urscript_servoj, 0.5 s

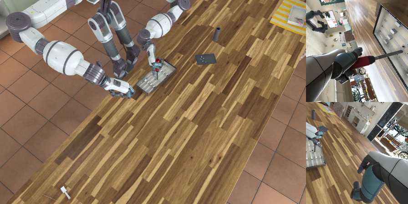R joints 70 96 -65 104 109 -44 -30, 558 -581 284, 0 0 -100, 86 51 0, 17, tips 25 32 133, 26 85 135, 9 55 93. L joints 64 16 -89 113 -24 -77 5, 598 -186 176, 88 28 -37, -32 95 -3, 0, tips 84 -118 98, 31 -41 84, 7 -41 72. Torso joints 522. Base. Camera 1125 -1093 1469, -30 42 -86, 82 58 0
servoj([1.2297, 1.6752, -1.1343, 1.8215, 1.8980, -0.7761, -0.5315]) # right
rq_move(218) # right
set_thumb([0.025, 0.032, 0.133]) # right
set_index([0.026, 0.085, 0.135]) # right
set_middle([0.009, 0.055, 0.093]) # right
servoj([1.1225, 0.2726, -1.5572, 1.9798, -0.4171, -1.3390, 0.0832]) # left
rq_move(255) # left
set_thumb([0.084, -0.118, 0.098]) # left
set_index([0.031, -0.041, 0.084]) # left
set_middle([0.007, -0.041, 0.072]) # left
set_torso([0.522])
set_base([0.000, 0.000, 0.0000])

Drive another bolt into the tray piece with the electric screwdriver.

servoj([1.2298, 1.6742, -1.1341, 1.8200, 1.8983, -0.7770, -0.5322]) # right
set_middle([0.009, 0.054, 0.093]) # right
servoj([1.1141, 0.2808, -1.5573, 1.9771, -0.4403, -1.3247, 0.1025]) # left
set_thumb([0.083, -0.117, 0.099]) # left
set_index([0.032, -0.042, 0.079]) # left
set_middle([0.007, -0.047, 0.070]) # left
set_base([0.000, 0.000, -0.0001])
